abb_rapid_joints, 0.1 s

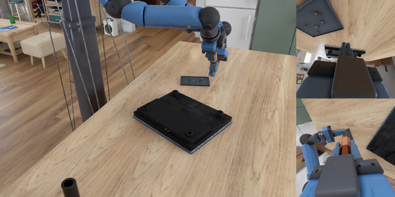R joints -20 30 59 37 -84 7, 557 100 234, -11 60 -79, 14 -78 -61, 31. L joints 19 21 46 33 -78 56, 511 238 74, 6 -56 -82, 99 -4 10, 2. Torso joints 840. Base. Camera 923 -855 638, -51 69 -52, 82 58 -4
T_ROB_R: MoveAbsJ [-19.9,30.4,59.3,37.2,-84.1,7.5], vmax, fine, tool0;
T_ROB_R: g_MoveTo 31.4;
T_ROB_L: MoveAbsJ [19.2,20.7,46.2,33.5,-78.3,56.0], vmax, fine, tool0;
T_ROB_L: g_MoveTo 1.6;
Set_torso [840.2];
Set_base [0.0,0.0,0.0];

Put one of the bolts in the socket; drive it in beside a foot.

T_ROB_R: MoveAbsJ [-19.8,30.3,59.6,37.3,-84.3,7.5], vmax, fine, tool0;
T_ROB_R: g_MoveTo 0.0;
T_ROB_L: MoveAbsJ [19.3,23.0,42.1,39.6,-77.7,63.0], vmax, fine, tool0;
T_ROB_L: g_MoveTo 0.0;
Set_base [0.0,-0.1,0.0];
